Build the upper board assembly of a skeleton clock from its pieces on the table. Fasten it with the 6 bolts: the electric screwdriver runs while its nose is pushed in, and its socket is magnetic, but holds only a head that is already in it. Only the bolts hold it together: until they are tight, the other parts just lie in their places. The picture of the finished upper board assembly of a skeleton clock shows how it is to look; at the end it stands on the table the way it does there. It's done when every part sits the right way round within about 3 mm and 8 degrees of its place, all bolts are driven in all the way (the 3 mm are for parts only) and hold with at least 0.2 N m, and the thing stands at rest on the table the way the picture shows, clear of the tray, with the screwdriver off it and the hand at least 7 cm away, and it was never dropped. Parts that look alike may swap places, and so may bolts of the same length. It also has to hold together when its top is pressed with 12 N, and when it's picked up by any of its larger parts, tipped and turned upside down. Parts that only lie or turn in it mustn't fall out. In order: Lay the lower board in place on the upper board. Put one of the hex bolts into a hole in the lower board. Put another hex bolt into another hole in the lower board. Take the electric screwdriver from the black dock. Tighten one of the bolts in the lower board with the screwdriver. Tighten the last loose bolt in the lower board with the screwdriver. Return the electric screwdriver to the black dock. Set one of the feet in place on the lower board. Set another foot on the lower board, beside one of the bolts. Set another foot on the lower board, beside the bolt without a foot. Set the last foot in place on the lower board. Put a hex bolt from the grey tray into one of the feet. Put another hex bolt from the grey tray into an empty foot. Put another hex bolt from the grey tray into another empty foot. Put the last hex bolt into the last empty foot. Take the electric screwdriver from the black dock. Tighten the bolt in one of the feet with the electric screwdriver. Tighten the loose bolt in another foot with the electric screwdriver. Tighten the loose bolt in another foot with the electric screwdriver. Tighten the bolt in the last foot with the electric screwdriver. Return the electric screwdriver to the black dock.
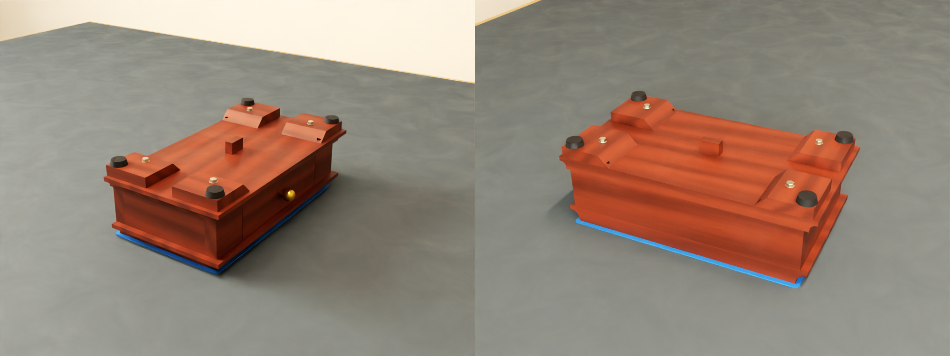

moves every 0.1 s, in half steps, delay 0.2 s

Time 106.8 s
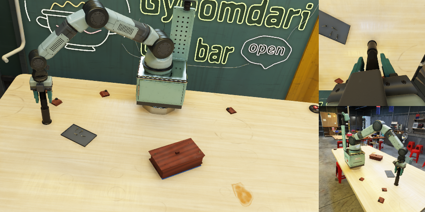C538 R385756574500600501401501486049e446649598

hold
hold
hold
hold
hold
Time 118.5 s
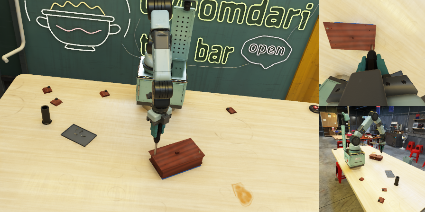C538 R521741513500600501425501434029e513624569

hold
hold
hold
R498508502
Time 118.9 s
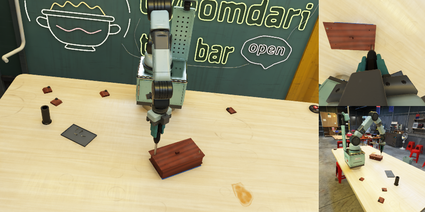C538 R521741513500600501425501434029e513624569

hold
hold
hold
hold
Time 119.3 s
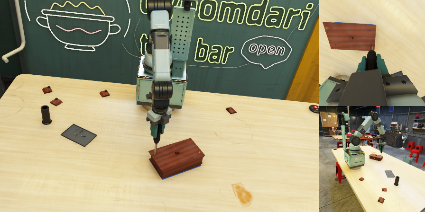C538 R521741513501600501425501434029e513624569

R500508500
hold
hold
hold
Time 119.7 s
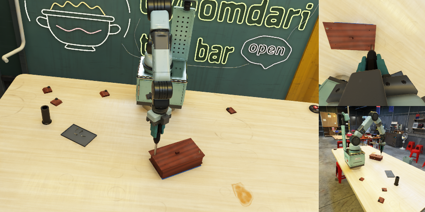C538 R521741513500600501425501434029e513624569

R498508502
hold
hold
hold
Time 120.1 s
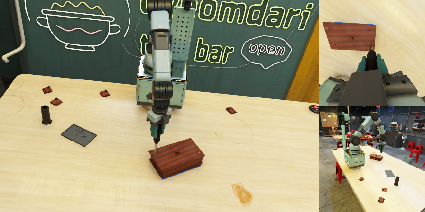C538 R521742513500600501425501434029e513624569

R498508500
hold
hold
hold
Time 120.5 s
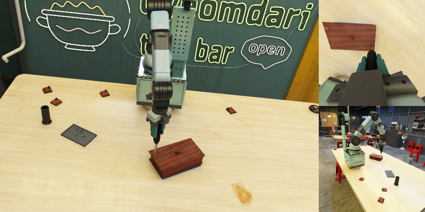C538 R521742513500600501425501434029e513624569

hold
hold
R500508502
hold
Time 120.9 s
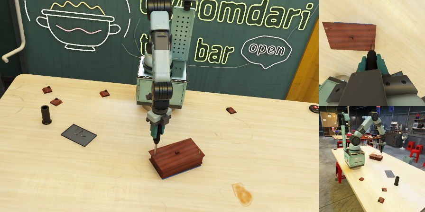C538 R521742513501600501425501434029e513624569

R498508500
hold
hold
hold
